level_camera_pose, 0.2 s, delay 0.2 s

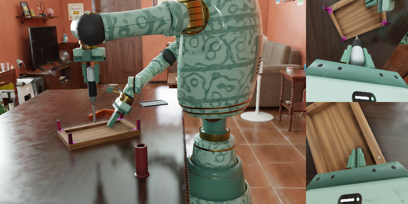R -207 457 1356, -55 81 -19, -31 1 95, 4. L -242 219 1190, 0 100 2, 100 0 -7, 32. Base. Camera 483, -1 26 97, 100 3 0
R448614589445581481469501595004 L439555547500600502600500493032 B500500500

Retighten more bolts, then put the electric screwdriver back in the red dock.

R448615589445581481469501595007 L458554559500600502600500493023
